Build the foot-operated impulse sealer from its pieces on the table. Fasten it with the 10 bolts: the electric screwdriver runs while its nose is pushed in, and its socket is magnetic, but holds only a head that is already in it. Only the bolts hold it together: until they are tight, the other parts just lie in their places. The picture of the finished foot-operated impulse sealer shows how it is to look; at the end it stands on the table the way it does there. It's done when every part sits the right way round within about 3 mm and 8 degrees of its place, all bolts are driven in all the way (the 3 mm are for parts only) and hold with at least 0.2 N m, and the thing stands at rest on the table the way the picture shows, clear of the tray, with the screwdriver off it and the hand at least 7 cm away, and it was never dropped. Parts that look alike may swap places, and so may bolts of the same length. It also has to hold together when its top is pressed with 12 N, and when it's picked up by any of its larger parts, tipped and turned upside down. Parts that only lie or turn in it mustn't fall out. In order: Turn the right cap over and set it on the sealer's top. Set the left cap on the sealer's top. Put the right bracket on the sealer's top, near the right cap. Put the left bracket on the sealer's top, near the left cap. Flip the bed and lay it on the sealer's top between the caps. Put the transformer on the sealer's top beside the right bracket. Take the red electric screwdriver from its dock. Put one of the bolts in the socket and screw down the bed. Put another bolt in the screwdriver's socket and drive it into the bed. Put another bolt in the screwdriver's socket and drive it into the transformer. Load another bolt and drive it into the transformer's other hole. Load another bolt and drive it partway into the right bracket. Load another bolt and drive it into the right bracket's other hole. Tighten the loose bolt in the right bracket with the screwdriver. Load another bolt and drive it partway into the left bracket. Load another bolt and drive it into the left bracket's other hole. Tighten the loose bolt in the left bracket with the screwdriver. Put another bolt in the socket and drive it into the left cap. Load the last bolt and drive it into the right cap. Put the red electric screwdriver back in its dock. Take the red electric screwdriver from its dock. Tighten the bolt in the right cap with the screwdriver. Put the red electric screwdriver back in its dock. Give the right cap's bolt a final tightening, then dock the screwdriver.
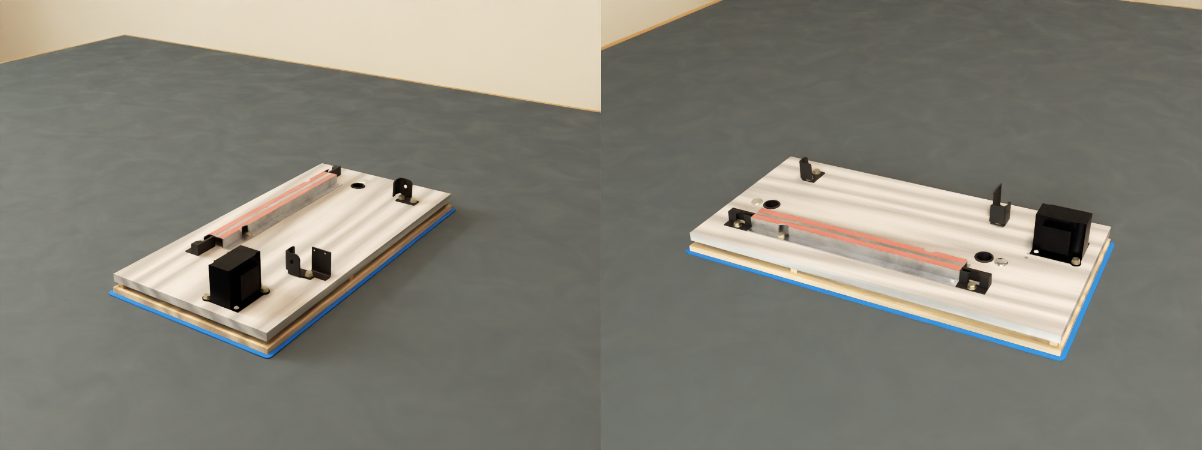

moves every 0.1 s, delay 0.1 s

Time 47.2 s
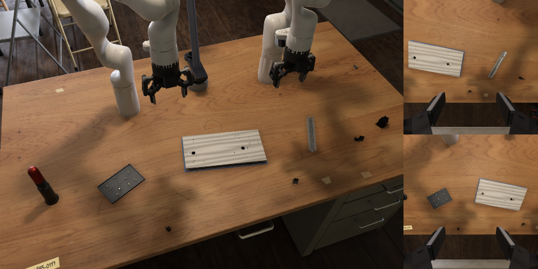C551 R475689441501600503595498533085e407607483 L574701467501600502596498529085e586603544

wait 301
R499500499500502500500 L501499501500498500500
R497501497500504500500 L503497503500496501500
R493505495500508500500 L507496507500492501500
R490510494500512500500 L511496510500489501500
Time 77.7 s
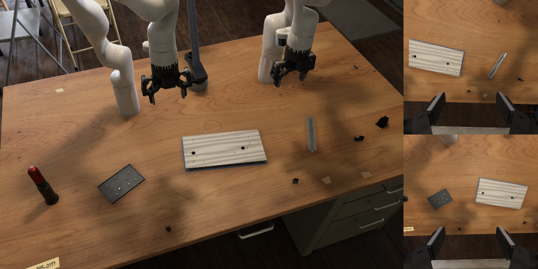C551 R474689440502600503596498528085e407607483 L575700467500600502594499533086e586603545

R488518493500515500500 L513497512500485502500
R486526491500517500500 L516498514499483503500
R484533490500519500500 L517500517500482503500
R486535491500519500500 L518502518500481502500
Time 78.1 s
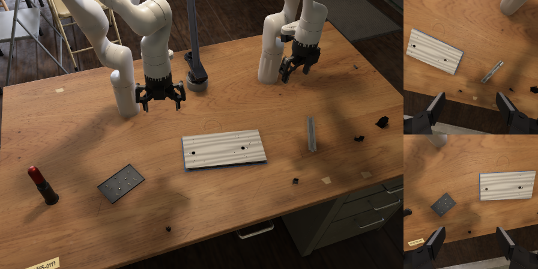C551 R469698437502600503600498505085e407606484 L582699474497600501584502554086e585602551

R487536491500519499500 L518504517500481503500
R486536491499518499500 L518505516500482503500
R485536491499518500500 L518506517501482503500
R485536492499519500500 L517507517501482503500
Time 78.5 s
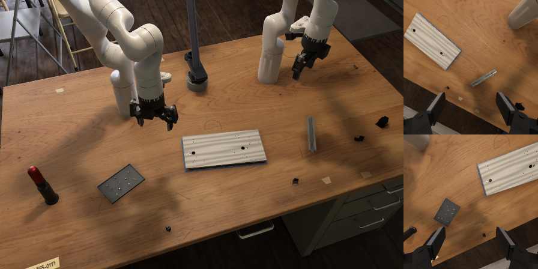C551 R463714433502600502597498477085e406607482 L589701482493600500566505575085e583601559

R484536492500519500500 L518507517501482503500
R483535492500518499500 L517507517501482503500
R481531492499517500500 L518506517501481503500
R481526492499516500500 L518506517501481503500
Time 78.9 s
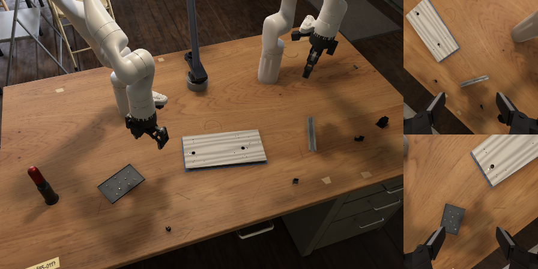C551 R455730429503600502587498451085e405609476 L597704490488599499543506590086e580601563

R484519493499513500500 L519507517502482503500
R485514493499510500500 L519508517502482503500
R490509495499506500500 L518508518502482503500
R494506497500504500500 L517508517502482503460
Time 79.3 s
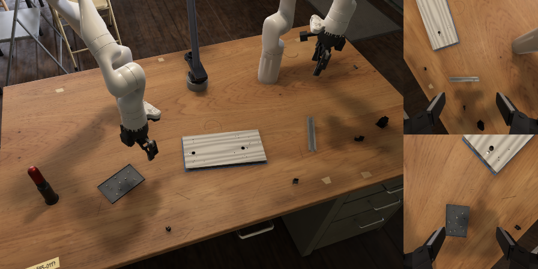C551 R448737426503600500577498436085e404611473 L604707498484599498516505599086e579601566

R498502498500502500500 L516508517502482503460
L516508516502482503460
R500500500 L517508517503482503466
L519509517503482503500
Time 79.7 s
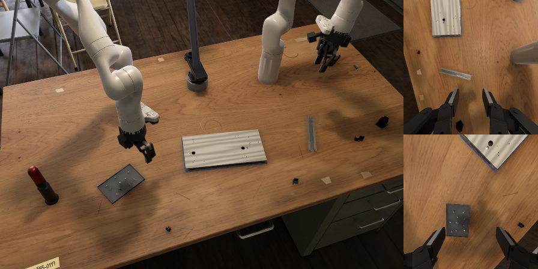C551 R447739425503600500575498434085e404611472 L611711506480598496489502599037e579601566

L519509517503482503500
L518509516503482504500
L517509516503482504500
L517510516503482503500
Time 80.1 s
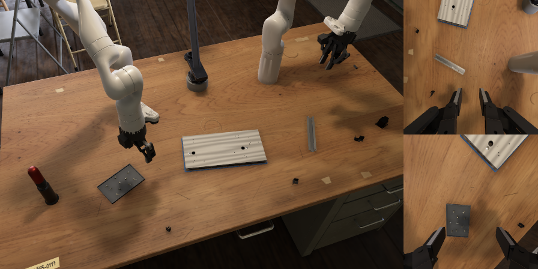C551 R447739425503600500576498435085e404611473 L618715513476597494463496593032e581601564

L517510516504482503500
L517510517504482504500
L517509517504482504500
L517509516504483504500
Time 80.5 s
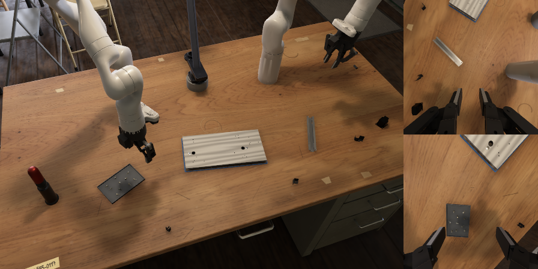C551 R447739425503600500576498435085e404611473 L624719521473596493439489579032e586601560

L517510516504483503500
L517510517504482503500
L517509516504482504500
L517509516505483504500
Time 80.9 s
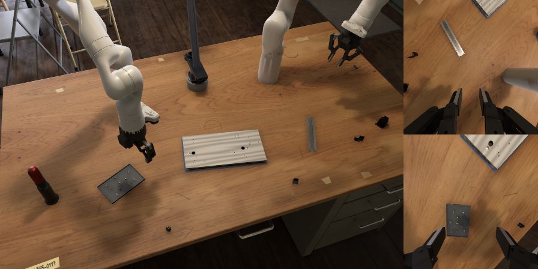C551 R447739425503600500576498435085e404611473 L631723528470595491422481559032e592602557

L518510516505483504500
L517511516505483504500
L517510516505482504500
L517510516505482504500
